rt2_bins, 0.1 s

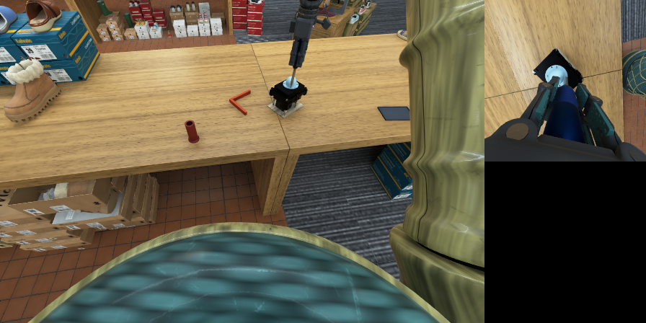R 932 -169 253, 2 1 -100, -95 31 -1, 31. Base. Camera 124 4 656, 59 3 -81, 6 -100 0

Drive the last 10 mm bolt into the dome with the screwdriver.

0 128 128 127 128 128 128 255 128 128 128
